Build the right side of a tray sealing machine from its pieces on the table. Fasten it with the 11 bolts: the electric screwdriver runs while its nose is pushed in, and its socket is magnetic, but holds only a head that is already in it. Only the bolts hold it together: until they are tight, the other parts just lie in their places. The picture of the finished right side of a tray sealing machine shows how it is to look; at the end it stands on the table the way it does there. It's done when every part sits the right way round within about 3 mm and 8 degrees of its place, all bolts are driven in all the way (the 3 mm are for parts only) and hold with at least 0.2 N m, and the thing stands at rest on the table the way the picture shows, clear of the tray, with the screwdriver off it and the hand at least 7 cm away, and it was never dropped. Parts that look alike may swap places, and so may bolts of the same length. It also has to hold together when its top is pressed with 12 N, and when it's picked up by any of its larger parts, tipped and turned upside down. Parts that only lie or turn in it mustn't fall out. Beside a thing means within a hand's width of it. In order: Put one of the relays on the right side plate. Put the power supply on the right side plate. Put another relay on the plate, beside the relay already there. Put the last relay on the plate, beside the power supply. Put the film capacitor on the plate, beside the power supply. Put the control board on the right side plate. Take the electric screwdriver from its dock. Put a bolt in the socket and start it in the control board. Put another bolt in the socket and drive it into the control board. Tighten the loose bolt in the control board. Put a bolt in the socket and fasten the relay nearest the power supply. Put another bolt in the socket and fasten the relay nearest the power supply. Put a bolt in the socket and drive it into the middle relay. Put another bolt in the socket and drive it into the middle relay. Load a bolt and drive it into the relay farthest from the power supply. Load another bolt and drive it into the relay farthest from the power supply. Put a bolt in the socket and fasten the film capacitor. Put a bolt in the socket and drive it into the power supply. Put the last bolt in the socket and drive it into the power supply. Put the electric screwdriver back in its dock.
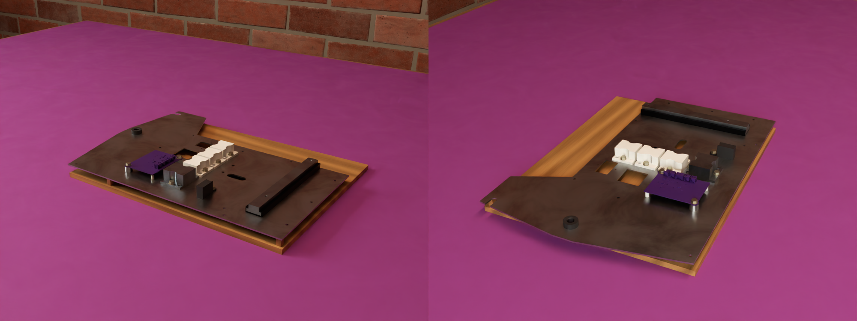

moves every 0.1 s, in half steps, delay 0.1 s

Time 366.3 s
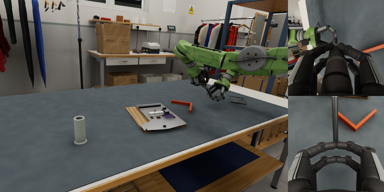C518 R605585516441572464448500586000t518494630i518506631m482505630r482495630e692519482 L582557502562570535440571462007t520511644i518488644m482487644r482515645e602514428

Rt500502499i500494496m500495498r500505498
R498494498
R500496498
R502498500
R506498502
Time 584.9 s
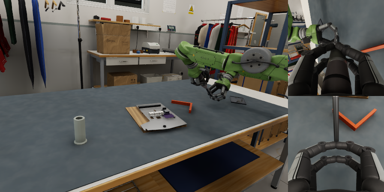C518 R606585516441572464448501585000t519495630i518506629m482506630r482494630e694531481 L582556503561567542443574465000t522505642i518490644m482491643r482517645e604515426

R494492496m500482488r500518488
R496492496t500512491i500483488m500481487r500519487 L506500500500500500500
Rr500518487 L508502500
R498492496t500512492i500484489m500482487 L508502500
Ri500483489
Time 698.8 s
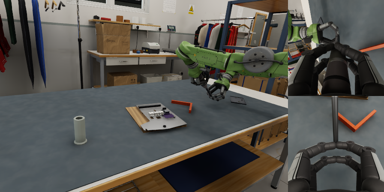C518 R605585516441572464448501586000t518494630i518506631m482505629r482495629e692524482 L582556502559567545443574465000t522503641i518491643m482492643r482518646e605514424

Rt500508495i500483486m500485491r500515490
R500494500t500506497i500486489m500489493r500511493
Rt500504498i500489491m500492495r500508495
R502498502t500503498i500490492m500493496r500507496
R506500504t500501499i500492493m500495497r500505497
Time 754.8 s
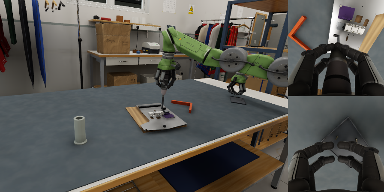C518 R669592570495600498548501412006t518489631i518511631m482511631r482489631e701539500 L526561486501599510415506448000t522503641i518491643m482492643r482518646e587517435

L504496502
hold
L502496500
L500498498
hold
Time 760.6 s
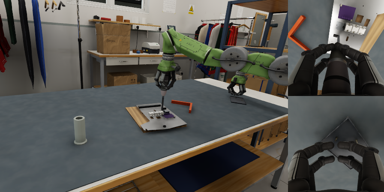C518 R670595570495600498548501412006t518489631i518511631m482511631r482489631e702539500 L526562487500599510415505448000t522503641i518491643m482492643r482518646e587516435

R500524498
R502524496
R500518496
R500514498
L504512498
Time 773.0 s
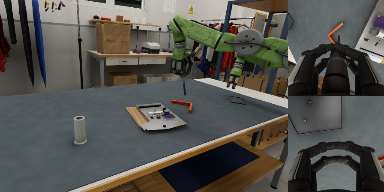C518 R649580556475596485448474419000t518496630i518505630m482505630r482495630e699518496 L554544494531590530423543453000t522503641i518491643m482492643r482518646e597501428

R458516460464578502500 L573524517515500473500
R458516460462576502500 L575526519515502473500
R462518456460576500500 L577530519515502473500
R460518454458576498500 L573528519515500477500
R458518452456574496500 L563524517513500479500
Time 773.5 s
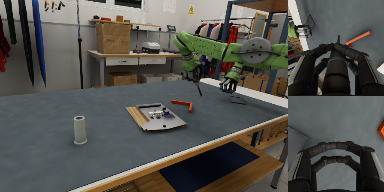C518 R638584546462590477412457479000t518496630i518505630m482505630r482495630e699518493 L572552499550576541435564460000t522503641i518491643m482492643r482518646e602507425

R458518448454570496500 L544516510509500486500
R458516446452570494500 L528510505506500490500
R457518444448568492500e495518482 L514502501r500470485
R457520444448564492500 L506498500
R460514450454556492500
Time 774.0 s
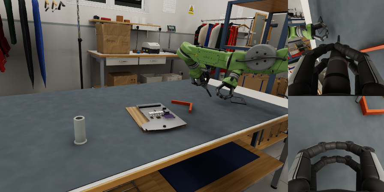C518 R624590531447579468425476562000t518496630i518505630m482505630r482495630e698521487 L583556503558567547443574465000t522503641i518491643m482492643r482518646e607513424

R464506456460544494500e495516486
R468500461472530495500
R471494471484516497500
R473488479494506500500
R477490481
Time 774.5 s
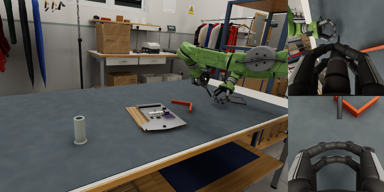C518 R615591521441573464447499585000t518496630i518505630m482505630r482495630e696522484 L583556503558567547443574465000t522503641i518491643m482492643r482518646e606513424

R479488485
R481488487500500500500
R488490491
R494494494
R498496496
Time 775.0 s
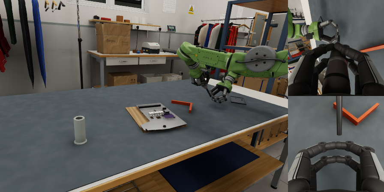C518 R609588517441572464448500585000t518496630i518505630m482505630r482495630e694522482 L583556503558567546443574465000t522503641i518491643m482492643r482518646e606513424

hold
hold
hold
hold
Rt500510493i500484489m500483488r500517489
Rt500511492i500483488m500482487r500518488
hold
Rm500481487
hold
hold
hold
hold
Rr500518487
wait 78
R502498500
R510498506504496502500t500508494i500487491m500486490r500514491
R521498511510492502500t500500498i500497497m500496496r500504497e506510502
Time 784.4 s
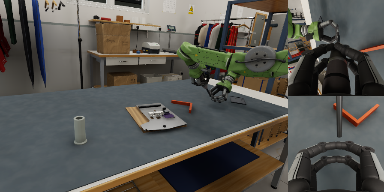C518 R609588517441572464448500585000t518496630i518505630m482505630r482495630e694521482 L583556503558567546443574465000t522503641i518491643m482492643r482518646e606513424

R537498522520482499500t500494500i500505500m500504500r500495500
R552498536530472499500t500494501i500507501m500505500r500494501e512510507
R564496549538462498500i500506502
R574500555542456498500i500503501
R577498557542452496500
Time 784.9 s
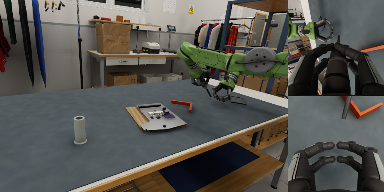C518 R620588525448580469431482570004t518490630i518510630m482510630r482490630e697524483 L583556503558567546443574465000t522503641i518491643m482492643r482518646e606514424

R578500555542448494500
R578500555540446492500
R576502553538446490500
R574502555538444488500
R572504553535444486500
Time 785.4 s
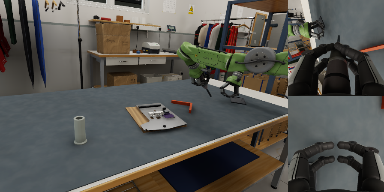C518 R641589541464591481408468520006t518489630i518511631m482510630r482489631e701524486 L583556503558567546443574465000t522503641i518491643m482492643r482518646e606514424

R574504549531444485500
R576504545529442485500
R576504543527440483500
R574504543523442481500
R566504539519448481500
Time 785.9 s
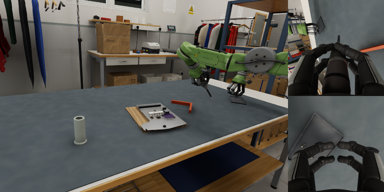C518 R661590555483598494409482461006t518489630i518511631m482510630r482489631e704527489 L583556503558567546443574465000t522503641i518491643m482492643r482518646e606514424

R558504533517454483500
R541502522511468487500
R527500513508480492500
R512500505504490496500
R504500500
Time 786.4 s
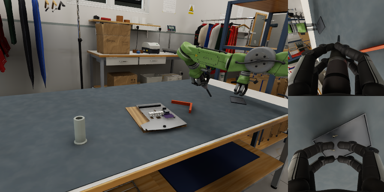C518 R674591564496600503428500430006t518489630i518511631m482510630r482489631e706529490 L583556503558567546443574465000t522503641i518491643m482492643r482518646e606514424

hold
hold
hold
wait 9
R502498498500496500500
R502500496500488500500
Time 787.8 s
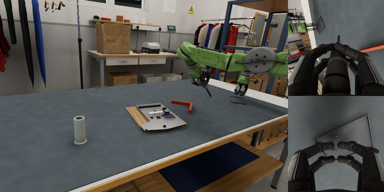C518 R675592564497600504429500429006t518489630i518511631m482510630r482489631e706529490 L583556503558567546443574465000t522503641i518491643m482492643r482518646e606514424

R500500494500476500500
R498500490498458498500
R495500488498442496500
R497500486496426498500
R499500482496418498500
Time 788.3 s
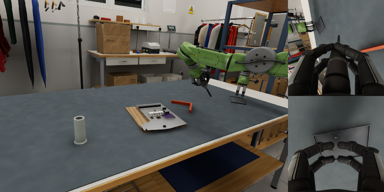C518 R674592562498600502454501411006t518489630i518511631m482510630r482489631e705530490 L583556503558567546443574465000t522503641i518491643m482492643r482518646e606514424

R499498482496414498500
R501498482494414500500
R503500484494416502500
R507502484494420502500
R507500486494428502500
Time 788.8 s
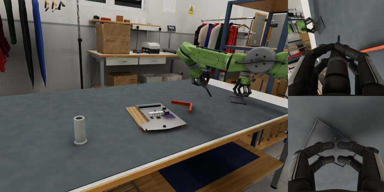C518 R674592558500600496532496405006t518489630i518511631m482510630r482489631e705532490 L583556503558567546443574465000t522503641i518491643m482492643r482518646e606514424

R506498490496442502500
R504498492498462500500
R504498494498478500500
R502500496498490500500
hold
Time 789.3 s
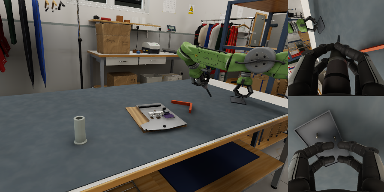C518 R675593555501600493572494430006t518489630i518511631m482510630r482489631e705533489 L583556503558567546443574465000t522503641i518491643m482492643r482518646e606514424

R502498498
hold
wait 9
R502500500
R502504498
R502510496
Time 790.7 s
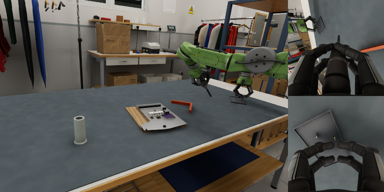C518 R675593555502600492572494431006t518489630i518511631m482510630r482489631e705533489 L583556503558567546443574465000t522503641i518491643m482492643r482518646e606514424

R502518496
R502524498
R500526498
R502526496
R500518496502498502500
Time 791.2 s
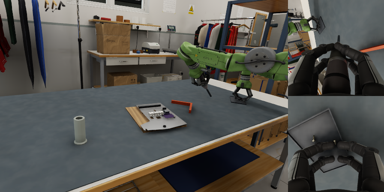C518 R675599555502600492572493431006t518489630i518511631m482510630r482489631e705535489 L583556503558567546443574465000t522503641i518491643m482492643r482518646e606514424

R500510496
R502510496
Rt500499501i500502502
Rt500503501i500499502m500496500r500504500
Rt500504501i500498502m500495500r500505500
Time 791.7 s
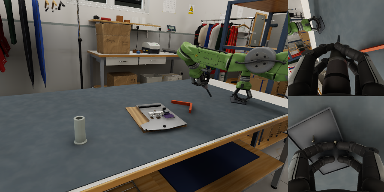C518 R675600555501600494573495432004t518490630i518510629m482510630r482489631e705536489 L583556503558567547443574465000t522503641i518491643m482492643r482518646e606514424

Rt500504501i500497502r500505500
Rt500503501i500497502m500496500r500504500
Rt500499500i500500501m500499499r500502499
Rt500502498i500496498m500495497r500505496
R504510496t500504497i500493496m500491494r500509494
